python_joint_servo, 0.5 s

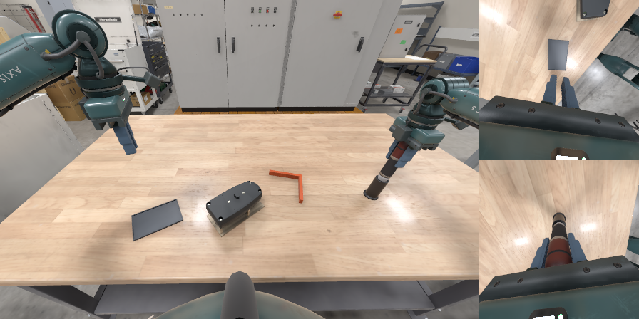R joints 96 55 -96 57 -88 92 -89, 542 -487 931, 0 -2 -100, -100 -1 0, 33. L joints 97 50 -73 99 -81 112 -20, 448 251 1046, -1 1 -100, -95 -32 1, 12. Torso joints 336. Base. Head 0 39. Camera 115 0 1276, 78 0 -63, 0 -100 0
right.servo_j([1.677, 0.961, -1.668, 0.991, -1.534, 1.601, -1.549])
right.gripper.move(0.033)
left.servo_j([1.690, 0.872, -1.273, 1.730, -1.422, 1.958, -0.343])
left.gripper.move(0.012)
torso.move(0.336)
base.move(0.000, 0.000, 0.000)
head.move(0.000, 0.679)

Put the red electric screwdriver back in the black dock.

right.servo_j([1.676, 0.965, -1.666, 1.002, -1.535, 1.592, -1.543])
right.gripper.move(0.053)
